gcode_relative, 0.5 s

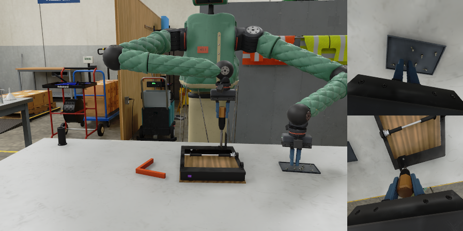R 579 55 199, 0 0 -100, 0 -100 0, 31. L 709 353 29, 0 1 -100, 14 99 1, 10. Camera 1870 -38 475, -97 -10 -21, -10 99 0

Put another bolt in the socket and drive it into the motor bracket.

T1 G91 G1 X1.3 Y2.7 Z-1.5 A0.0 B0.0 C0.0 S20.7
